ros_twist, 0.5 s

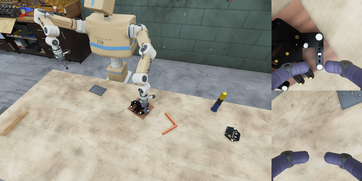R 382 -269 252, 0 0 -100, 58 81 0, 21, tips 0 -19 130, 0 19 131. L 495 433 64, 2 0 -100, 82 57 1, 21, tips 0 19 130, 0 -19 130. Base. Camera 1062 582 916, -64 -23 -73, -29 96 -5

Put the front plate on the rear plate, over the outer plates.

right_twist: {linear: {x: 0.000, y: -0.001, z: 0.000}, angular: {x: 0.00, y: 0.00, z: 0.00}}
right_gripper: {position: 0.022}
right_thumb: {thumb_x: 0.000, thumb_y: 0.000, thumb_z: 0.000}
right_index: {index_x: 0.000, index_y: 0.000, index_z: 0.000}
left_twist: {linear: {x: -0.012, y: -0.126, z: 0.047}, angular: {x: -0.01, y: 0.02, z: 1.13}}
left_gripper: {position: 0.050}
left_thumb: {thumb_x: 0.000, thumb_y: 0.027, thumb_z: 0.003}
left_index: {index_x: 0.000, index_y: -0.027, index_z: 0.004}
cmd_vel: {linear: {x: 0.000, y: 0.000}, angular: {z: 0.000}}
